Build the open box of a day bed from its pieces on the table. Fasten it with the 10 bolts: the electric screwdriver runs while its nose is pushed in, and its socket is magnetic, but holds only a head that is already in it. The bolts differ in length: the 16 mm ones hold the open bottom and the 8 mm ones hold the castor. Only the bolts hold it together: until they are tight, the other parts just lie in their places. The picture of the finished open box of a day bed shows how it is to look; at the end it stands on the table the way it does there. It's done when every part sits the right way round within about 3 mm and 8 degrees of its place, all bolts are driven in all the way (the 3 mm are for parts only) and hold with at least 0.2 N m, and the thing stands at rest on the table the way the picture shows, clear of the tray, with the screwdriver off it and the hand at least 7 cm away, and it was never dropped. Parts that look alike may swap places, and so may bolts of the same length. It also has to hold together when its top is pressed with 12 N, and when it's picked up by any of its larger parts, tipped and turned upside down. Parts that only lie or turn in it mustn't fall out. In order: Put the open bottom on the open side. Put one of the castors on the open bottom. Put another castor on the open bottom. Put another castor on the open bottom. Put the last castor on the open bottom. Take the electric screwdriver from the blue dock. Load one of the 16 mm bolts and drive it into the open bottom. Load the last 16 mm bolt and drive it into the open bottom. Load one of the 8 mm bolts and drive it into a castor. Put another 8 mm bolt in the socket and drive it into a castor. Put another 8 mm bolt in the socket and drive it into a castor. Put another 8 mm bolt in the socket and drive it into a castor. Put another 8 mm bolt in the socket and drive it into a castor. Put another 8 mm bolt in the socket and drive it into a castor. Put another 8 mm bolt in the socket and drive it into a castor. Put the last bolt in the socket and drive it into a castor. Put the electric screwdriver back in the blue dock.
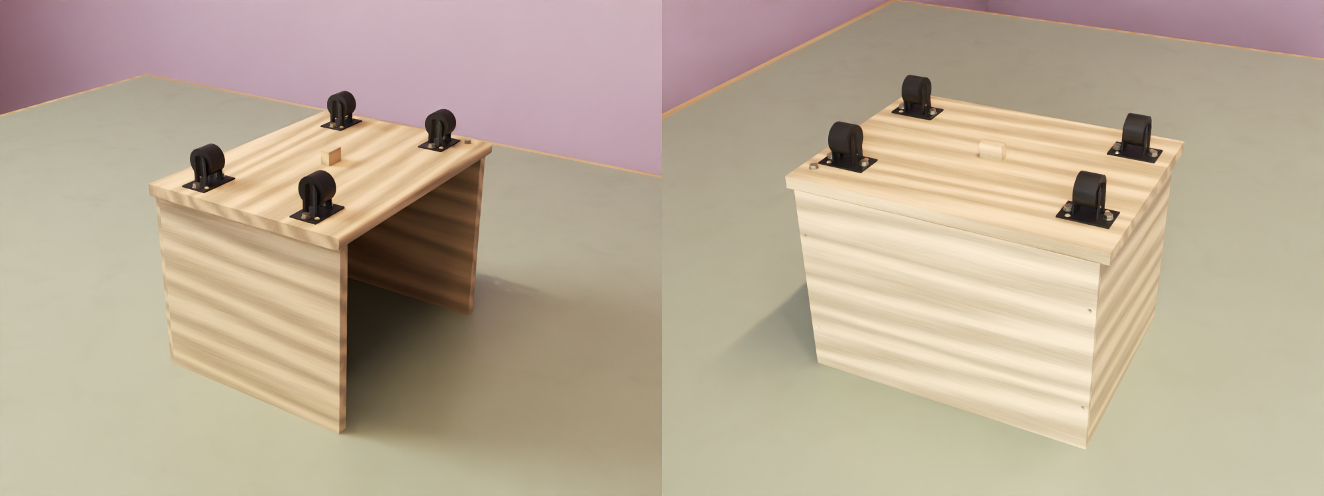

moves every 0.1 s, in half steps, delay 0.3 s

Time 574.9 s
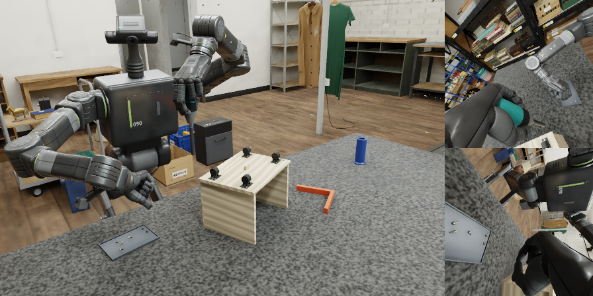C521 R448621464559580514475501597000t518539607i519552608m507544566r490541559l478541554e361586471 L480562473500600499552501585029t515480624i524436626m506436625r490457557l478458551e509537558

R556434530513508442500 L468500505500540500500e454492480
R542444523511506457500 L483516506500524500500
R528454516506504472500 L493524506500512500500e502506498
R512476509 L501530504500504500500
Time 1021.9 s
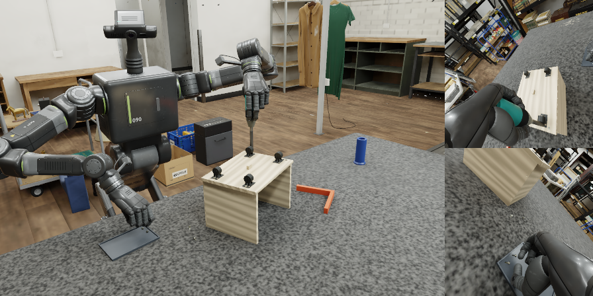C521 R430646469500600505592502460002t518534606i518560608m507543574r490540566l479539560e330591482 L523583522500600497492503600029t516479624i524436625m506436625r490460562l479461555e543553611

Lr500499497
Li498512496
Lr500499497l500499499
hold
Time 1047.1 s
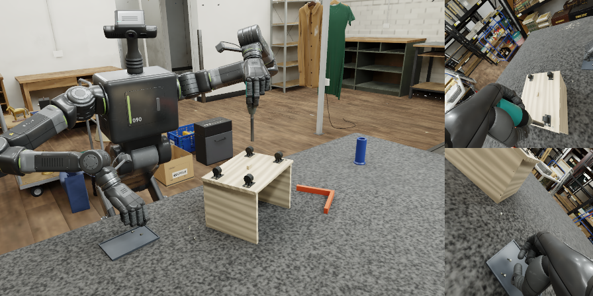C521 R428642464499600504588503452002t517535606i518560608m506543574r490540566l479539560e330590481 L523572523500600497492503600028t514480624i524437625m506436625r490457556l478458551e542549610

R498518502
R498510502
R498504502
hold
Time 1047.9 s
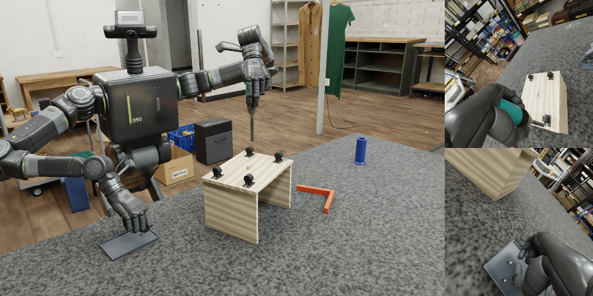C521 R430646462500600504586502450002t517535606i518560608m506543574r490540566l479539560e332592481 L523572523500600497492503600028t514480624i524437625m506436625r490457556l478458551e542549610

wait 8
R498500502
R502506508
R505514515
R508518517
R505518513
R504518507
R501516504
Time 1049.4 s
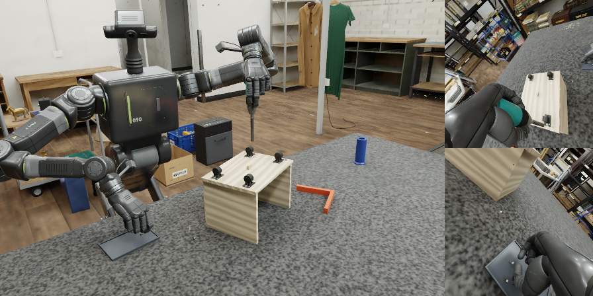C521 R430648463500600505586502450002t517535606i518560608m506543574r490540566l479539560e332593481 L523572523500600497492503600028t514480624i524437625m506436625r490457556l478458551e542549610

hold
hold
hold
hold
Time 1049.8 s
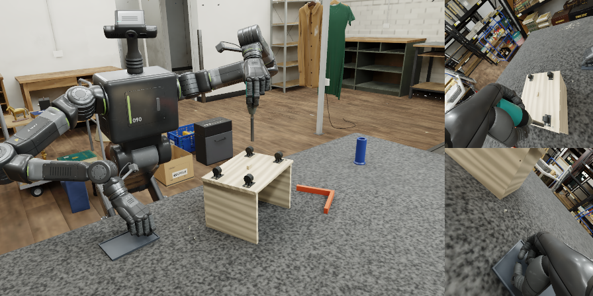C521 R431651465500600505586502450002t517535606i518560608m506543574r490540566l479539560e333595481 L523572523500600497492503600028t514480624i524437625m506436625r490457556l478458551e542549610

Lm500514493
hold
R498500500
Lm499513494
R498502500
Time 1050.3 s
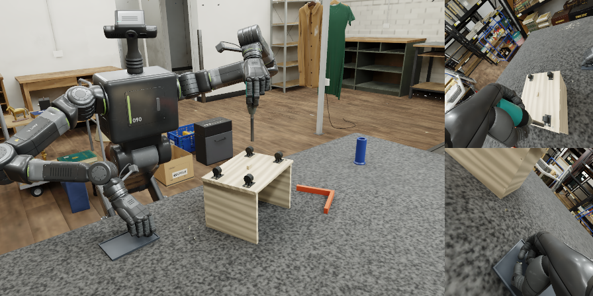C521 R431652465500600504586502450001t517535606i518559608m506543574r490540566l479539560e333595482 L523572523500600497492503600029t514480624i524437625m507436625r490457556l478458551e542549610

Rt500504500i500496500
Rt500505500i501495500
hold
Ri501495500
R498500502t500502500i500496500
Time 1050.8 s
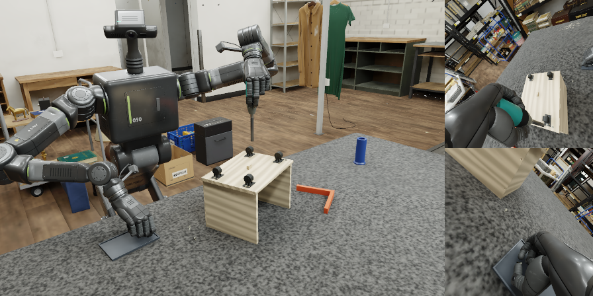C521 R431652465500600504586502450000t517536606i518559608m506543574r490540566l479539560e333595482 L523572523500600497492503600029t514480624i524437625m507436625r490457556l478458551e542549610

Rt500503500
Rt500501499i500499499m500500499r500500499l500500499
Rt500502498i500498498m500500497r500500497l501500497
hold
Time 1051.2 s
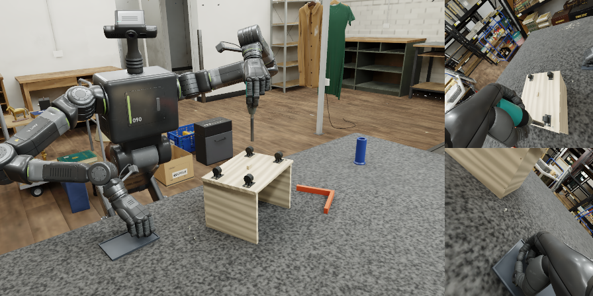C521 R431652465500600504586502450000t518540607i519553608m506543574r490540566l479539560e333595482 L523572523500600497492503600029t514480624i524437625m507436625r490457556l478458551e542549610

Rt501503499i501496499m500500497r500500497l501500497
Rm500500497r500500497l500500497
Rt500503499m500500497
Rm500500497r500501498l500501498
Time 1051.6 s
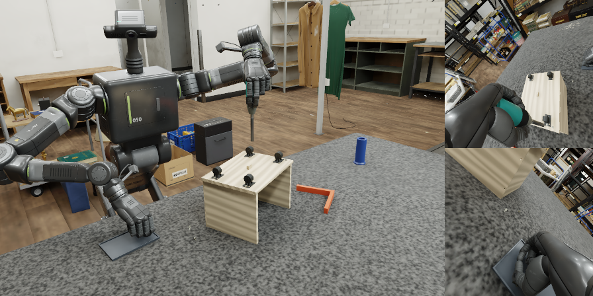C521 R431652465500600504586502450000t517540606i519553607m506543572r490540564l479539558e333595482 L524572523500600497492503600029t514480624i524437625m507436625r490457556l478458551e542549610

Ri500497498r500501498
Rm500501498l500501499
Rr500501499
hold
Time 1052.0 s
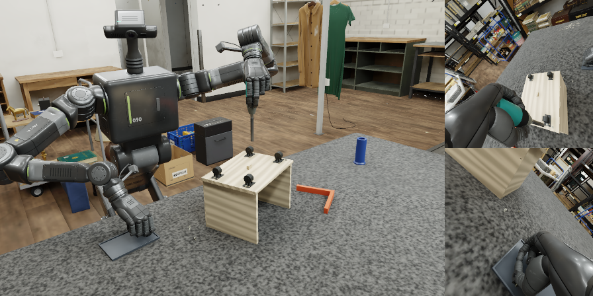C521 R431652464500600504586502450000t518540606i519553608m506543568r490540561l479539555e333595482 L523572523500600497492503600029t514480624i524437625m507436625r490457556l478458551e542549610

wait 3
Rt500501499i500498499
R498500500t500501500i500499500 Lm499514493
Rt500499500i500501500
Rt500498500i500502500 Lt501475493
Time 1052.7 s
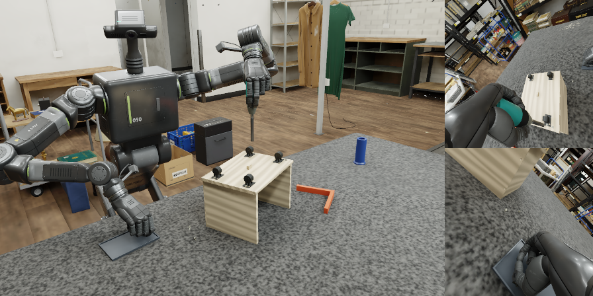C521 R431652465500600504586502450000t517540606i519553608m506544566r490542559l479540554e333595482 L524572523500600497492503600029t514480624i524437625m507436625r490457556l478458551e542549610

Rt500497500i500503500 Li498510497
Rt500497500i499504500
R498498502i499505501
Rt500498500i499505501
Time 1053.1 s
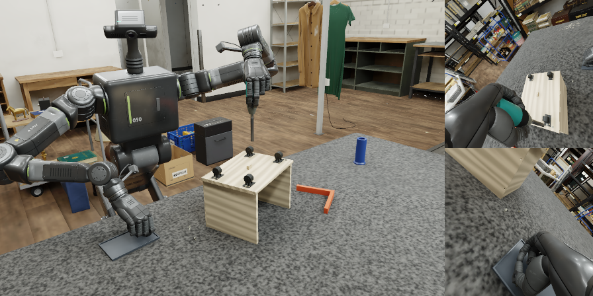C521 R431652465500600504586502450000t517539606i519553607m506544566r490542559l479540554e333595482 L523572523500600497492503600029t514480624i524437625m507436625r490457556l478458551e542549610

hold
hold
R498498500
R497498497
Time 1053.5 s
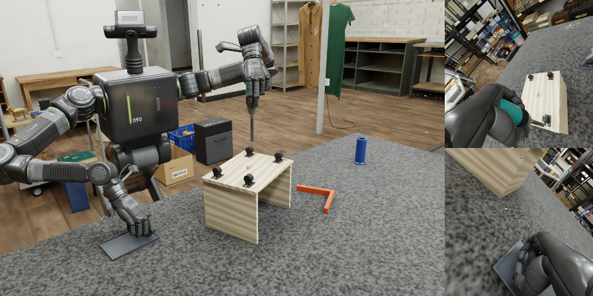C521 R431652465500600504586502450000t517536606i518558607m506544566r490542559l479540554e333595482 L523572523500600497492503600029t515480624i523436625m507436625r490457556l478458551e542549610

hold
R497498497i500501501
Rt500505500i500496500m500499508r500498507l500499506
R498500500
Rt500504500i500495500
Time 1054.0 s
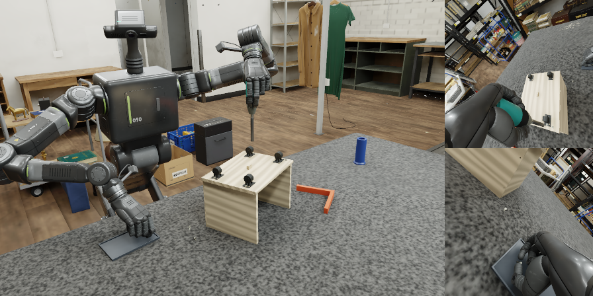C521 R431652464500600504586502450001t517536606i518559608m506544566r490542559l479540554e333595482 L523572523500600497492503600029t515480624i523436625m507436625r490457556l478458551e542549610

Rt500503500i500495500
Rt500500499i500498499r500501500
Rt501502499i501498499m500500497r500500498l500500497
Rr500500497
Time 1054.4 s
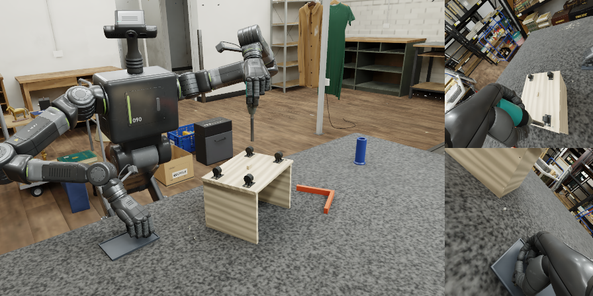C521 R431652464500600504586502450000t517540606i519555608m507543574r490540566l479539559e333595482 L523572523500600497492503600029t515480624i523436625m507436625r490457556l478458551e542549610

Ri500497499m500500497r500500497l501500497
Rt500502499m500500497r500500497l501501498
Rm500500497r500500497l501501498
Rm500500497l500501498
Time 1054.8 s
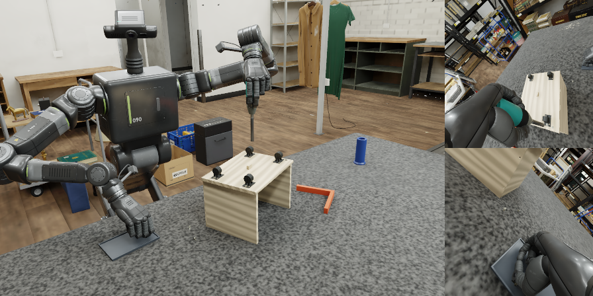C521 R431652464500600504586502450000t518541606i519554607m507543571r490540564l478539557e333595482 L523572523500600497492503600029t515480624i523436625m507436625r490457556l478458551e542549610

Rr500501498e500520510
Rm500501498
Rl500500499
Rr499501499
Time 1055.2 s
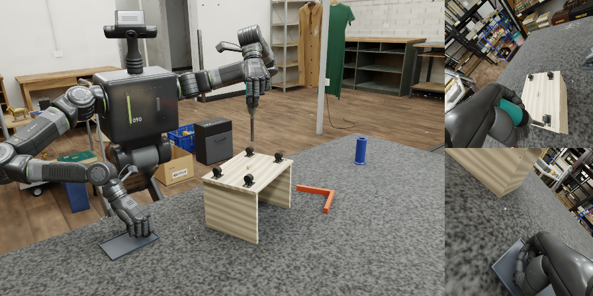C521 R431652464500600504586502450000t518541606i519554607m507543568r490540560l479540554e333595482 L523572523500600497492503600029t515480624i523436625m507436625r490457556l478458551e542549610

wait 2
Rt500502499i500498499
Rt500501500i500499500
Rt500499500i500501500
hold
Rt500498500i500503500
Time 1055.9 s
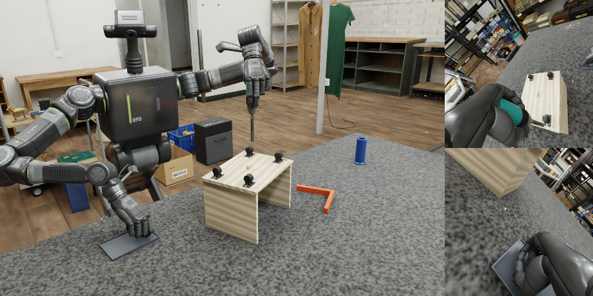C521 R431652464500600504586502450000t518540606i519553607m507544566r490541559l479540553e333598483 L524572523500600497492503600029t515480624i523436625m507436625r490457556l478458551e542549610

Rt500497500i499503500
Rt500496500i499505501
hold
Ri499504501
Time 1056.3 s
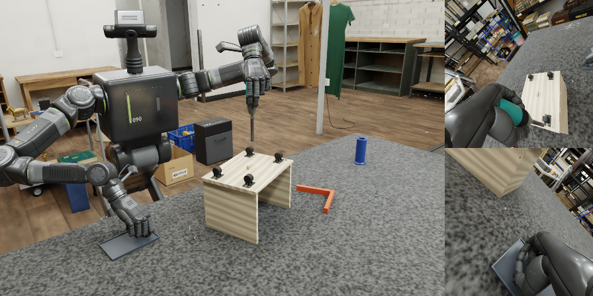C521 R431652464500600504586502450000t518539606i519554607m507544566r490541559l479540553e333598483 L523572523500600497492503600029t515480624i523436625m507436625r490457556l478458551e542549610

hold
hold
hold
Rt500501500
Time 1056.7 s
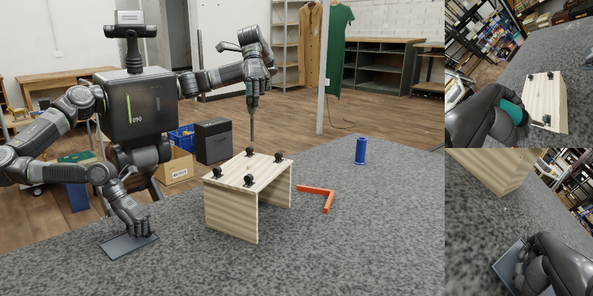C521 R431652464500600504586502450000t518536606i518558607m507544566r490541559l479540553e333598483 L523572523500600497492503600029t515480624i523436625m507436625r490457556l478458551e542549610

hold
Ri499501501
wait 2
Ri500501502
hold
R498490500
R496478499i499501501
R493468495500502500500
R491464490t500499500i500500499m500499504r500500502l500500502
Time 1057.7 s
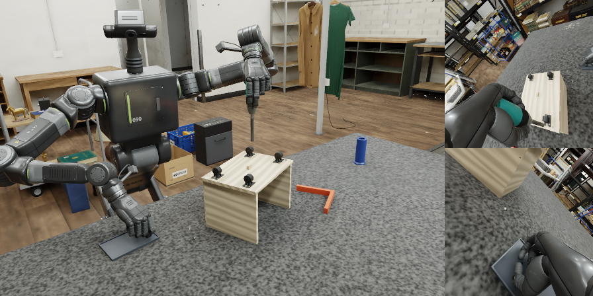C521 R431652464500600504586502450000t518536606i518559608m507544566r490541559l479540553e333598483 L523572523500600497492503600029t515480624i523436625m507436625r490457556l478458551e542549610

R492474492m500500505l500500503
Rm500500503l500500503
R498496500m500500502r500500502l500500503
Rt500499501m500500502r500500502
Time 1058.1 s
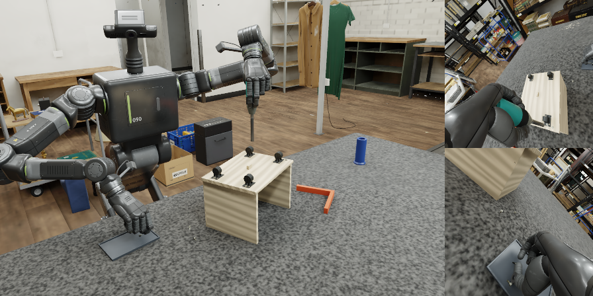C521 R430647463500600504586502449000t518536606i518560609m507544567r490541559l479540554e332595482 L523572523500600497492503600029t515480624i523436625m507436625r490457556l478458551e542549611

Rr500500502
Rt500499500m499500502r500500502
Rm499500502r500500502l500499501
hold
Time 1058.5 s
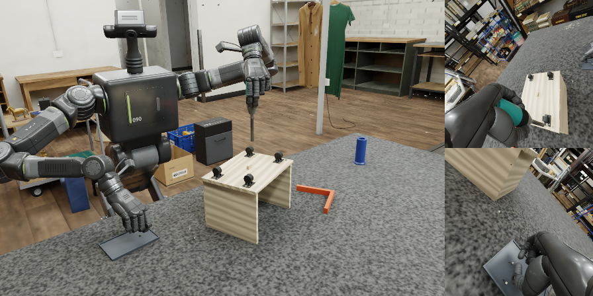C521 R429646462500600505586502449001t518535606i518560608m507544571r490541562l478540558e332595482 L523572523500600497492503600029t515480624i523436625m507436625r490457556l478458551e542549611

Rm500500501r500499501
Rr500499501l501500501
hold
Rl501500501
hold
R500500502500498500500
R503506503500496500500
R506512507500494500500
R504518509500494500500 Li499510497
R504520509500494500500
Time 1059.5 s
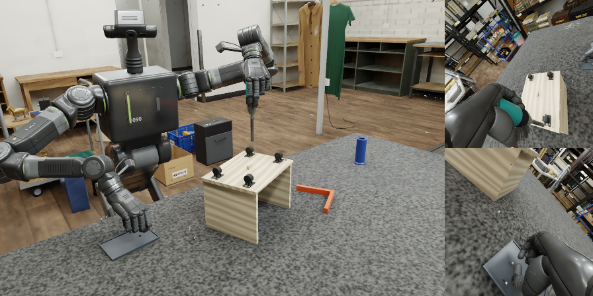C521 R430646462500600505586502449002t518535606i518560608m506543574r490540566l479539560e332595482 L523572523500600497492503600029t515480624i523436625m507436625r490457556l478458551e542549611

R501520506
R498516502
R498508500
hold
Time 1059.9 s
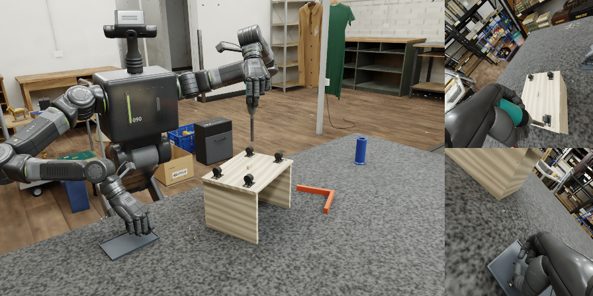C521 R431649463500600505588503453002t518535606i518560608m506543574r490540566l479539560e332596482 L523572523500600497492503600029t515480624i524436625m507436625r490457556l478458551e542549611

hold
hold
hold
hold
